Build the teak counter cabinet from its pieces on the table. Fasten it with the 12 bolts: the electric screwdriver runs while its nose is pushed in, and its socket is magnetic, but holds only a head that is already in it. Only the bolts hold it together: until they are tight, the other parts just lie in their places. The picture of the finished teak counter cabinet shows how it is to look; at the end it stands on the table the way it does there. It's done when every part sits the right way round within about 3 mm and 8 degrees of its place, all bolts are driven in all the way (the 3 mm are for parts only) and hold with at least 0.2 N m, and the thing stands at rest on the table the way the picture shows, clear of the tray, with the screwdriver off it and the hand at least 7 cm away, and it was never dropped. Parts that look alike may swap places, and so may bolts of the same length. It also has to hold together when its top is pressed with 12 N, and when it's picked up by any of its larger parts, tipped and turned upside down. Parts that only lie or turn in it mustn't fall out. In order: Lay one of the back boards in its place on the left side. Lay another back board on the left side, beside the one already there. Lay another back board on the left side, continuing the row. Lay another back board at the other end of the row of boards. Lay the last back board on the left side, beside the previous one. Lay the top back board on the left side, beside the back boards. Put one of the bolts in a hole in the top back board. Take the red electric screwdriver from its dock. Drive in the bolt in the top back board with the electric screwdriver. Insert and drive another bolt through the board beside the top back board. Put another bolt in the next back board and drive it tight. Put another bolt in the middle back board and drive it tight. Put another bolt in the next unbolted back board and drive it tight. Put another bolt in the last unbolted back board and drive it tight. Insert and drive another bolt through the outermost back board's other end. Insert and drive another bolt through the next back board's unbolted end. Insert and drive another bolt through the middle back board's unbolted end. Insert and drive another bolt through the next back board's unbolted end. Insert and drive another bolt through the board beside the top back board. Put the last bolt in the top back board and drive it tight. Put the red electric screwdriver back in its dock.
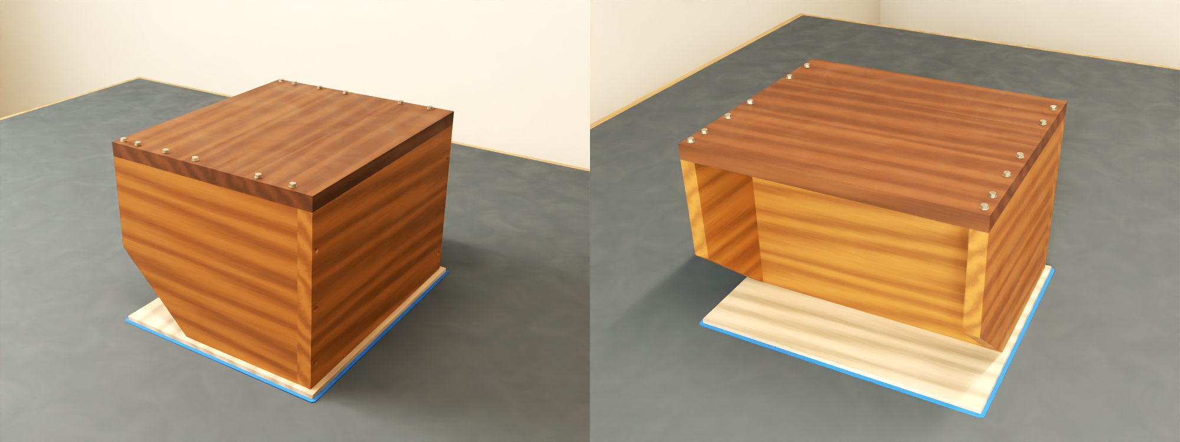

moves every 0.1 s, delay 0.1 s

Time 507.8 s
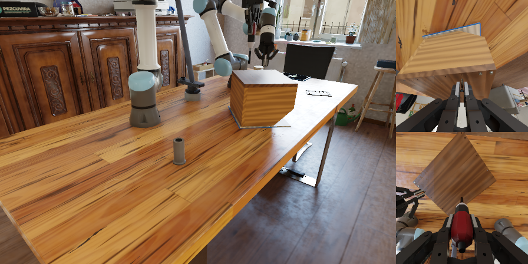C525 R560518559499600500440499420030 L588560591489583445599503485006

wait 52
L499501502
L499502504500499500500
L499502505
L500502504
L500502502
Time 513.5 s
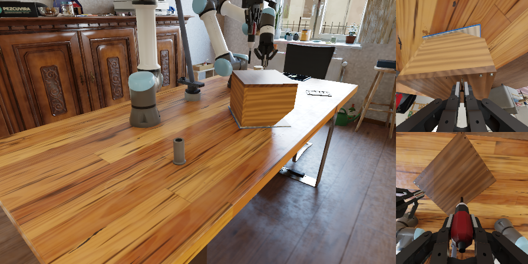C525 R560518559499600500440499420030 L588561593490583445599503485006

L500502501
L501502501
hold
L500502500
hold
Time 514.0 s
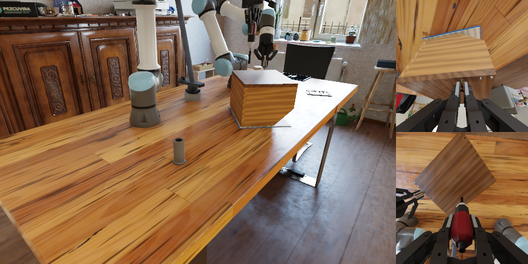C525 R560518559499600500440499420030 L588562593490583445599503485006

L500500500
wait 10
L500501500
L500502500
L500503500
L499503499
L499503498
hold
